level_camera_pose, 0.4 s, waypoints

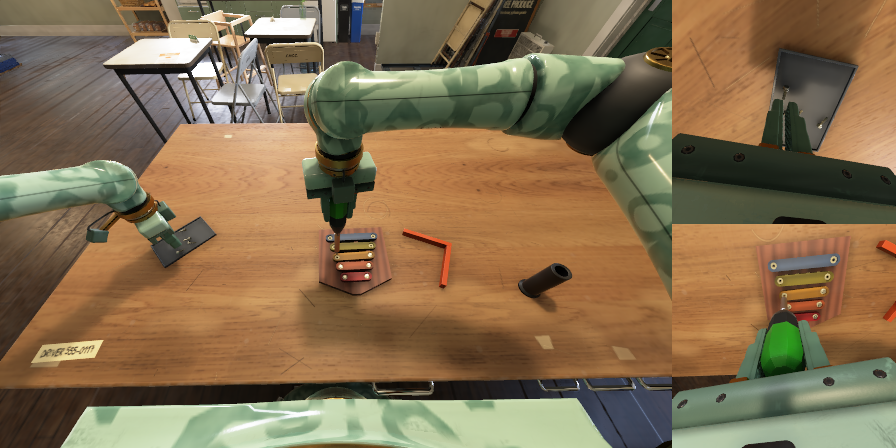R 4 340 283, -1 100 1, 98 0 19, 34. L -424 497 316, 0 100 0, -70 0 71, 5. Base. Camera 545, 0 80 60, 100 0 0
R501585321499600501598500519034 L394624329500600500430500571005 B500500500

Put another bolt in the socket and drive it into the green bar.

R501589321499600501598500519000 L394631329500600500430500571008
